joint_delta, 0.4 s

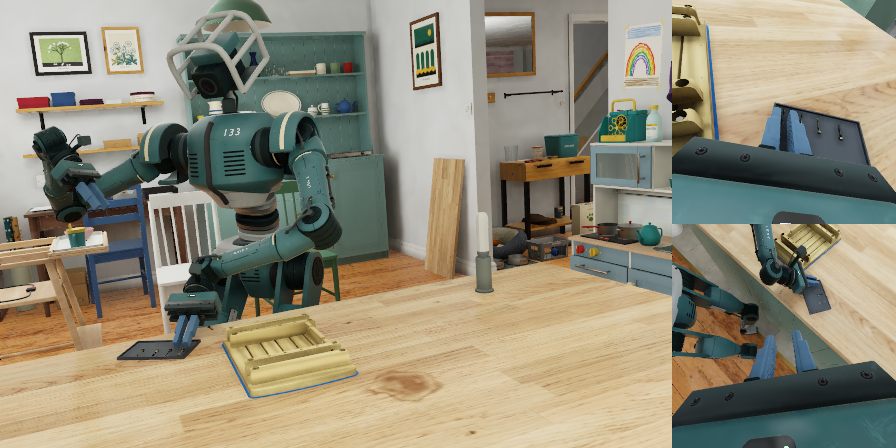R joints 45 52 -21 120 105 -96 135, 375 -173 303, 0 64 -77, 97 17 15, 24. L joints 51 29 -96 101 -9 -87 -73, 506 134 26, 83 24 -50, 28 -96 0, 11. Torso joints 387. Base. Camera 1469 937 447, -90 -40 -16, -39 92 -8

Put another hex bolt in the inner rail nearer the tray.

L498494500489499506502500 B500500500
